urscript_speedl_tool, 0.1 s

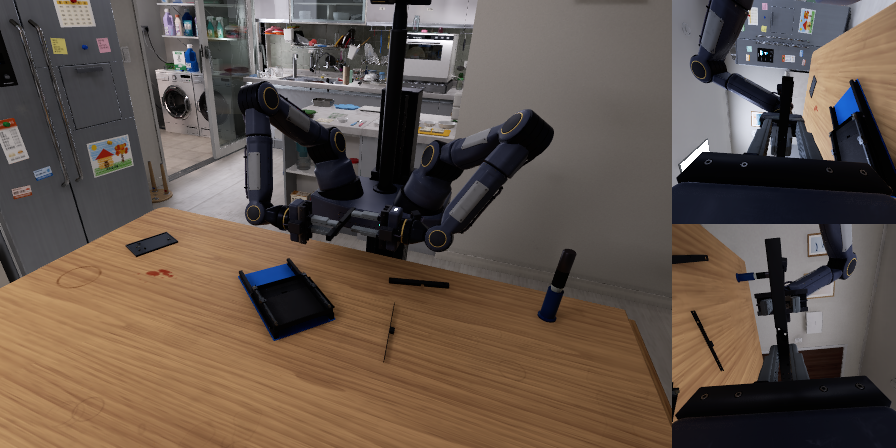R 7 481 912, 93 -1 -38, -1 -100 0, 14. L 68 480 951, -92 1 39, 1 100 -1, 34. Base. Camera 723, 1 46 89, 100 -3 0

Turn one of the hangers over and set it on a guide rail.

speedl(in_tool([-0.021, -0.022, -0.029, 0.26, -0.09, 0.37]), a=5) # right
rq_move(255) # right
speedl(in_tool([-0.003, 0.010, -0.162, -0.88, 0.00, -0.01]), a=5) # left
rq_move(175) # left
set_base([0.000, 0.000, 0.00])
